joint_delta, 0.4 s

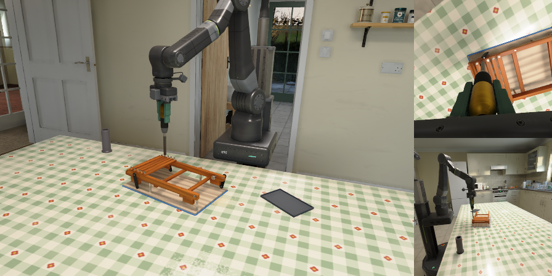R joints 25 25 93 0 62 2, 423 -240 223, 0 1 -100, 45 89 0, 29. Torso joints 432. Base. Camera 1383 274 504, -90 -32 -31, -34 94 3

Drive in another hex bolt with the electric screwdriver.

R501502502500496499490 B500500500
